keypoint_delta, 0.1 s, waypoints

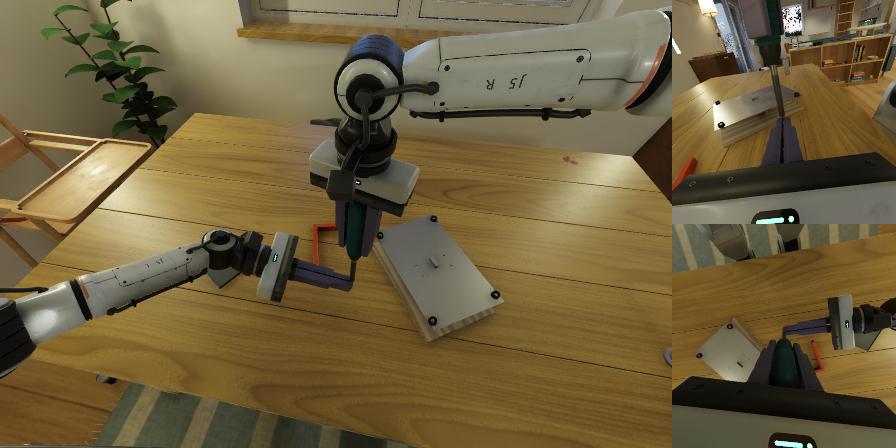R 33 369 274, 0 100 0, -88 0 47, 31. L 20 511 276, 95 30 -12, -12 0 -99, 2. Base. Camera 1363, 0 76 65, 100 0 0

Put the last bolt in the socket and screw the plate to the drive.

R500500500469501509530501490 L501500500501499505500499496
